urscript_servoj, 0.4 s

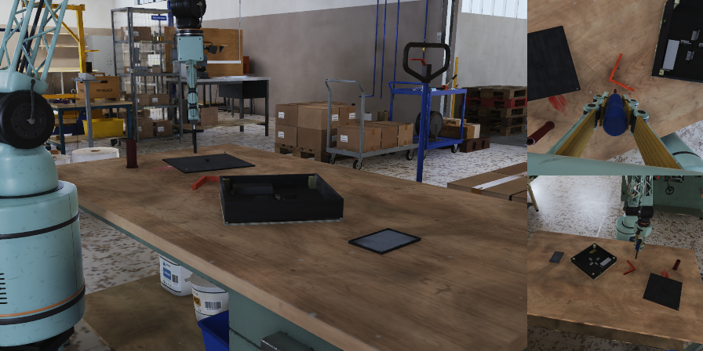R joints 30 16 118 -2 45 46, 543 -301 245, -1 -2 -100, -96 -28 2, 31. Torso joints 5. Base. Camera -1141 -808 419, 96 15 -22, 16 -99 0
servoj([0.5159, 0.2872, 2.0664, -0.0343, 0.7835, 0.7967])
rq_move(210)
set_torso([0.005])
set_base([0.000, 0.000, 0.0000])

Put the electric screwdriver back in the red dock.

servoj([0.3608, 0.2986, 2.0237, 0.0020, 0.8162, 0.9248])
rq_move(225)
